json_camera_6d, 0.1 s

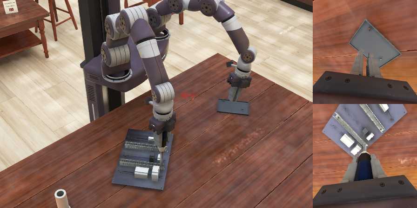R 21 135 1477, -1 77 63, 68 -46 57, 33. L 356 -28 1844, -21 84 51, 92 -1 39, 14. Base. Camera 1218, 1 -77 -64
{"right": {"position": [0.021, 0.135, 1.477], "rotation": [-0.736, -0.434, 0.519, 0.677, -0.462, 0.574], "gripper": 0.033}, "left": {"position": [0.356, -0.028, 1.844], "rotation": [-0.335, -0.546, 0.768, 0.919, -0.011, 0.393], "gripper": 0.014}, "base": [0.000, 0.000, 0.000]}

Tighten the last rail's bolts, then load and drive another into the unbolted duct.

{"right": {"position": [0.021, 0.134, 1.477], "rotation": [-0.736, -0.434, 0.519, 0.677, -0.461, 0.574], "gripper": 0.000}, "left": {"position": [0.359, -0.025, 1.844], "rotation": [-0.172, -0.544, 0.821, 0.967, 0.066, 0.246], "gripper": 0.009}, "base": [0.000, 0.000, 0.001]}
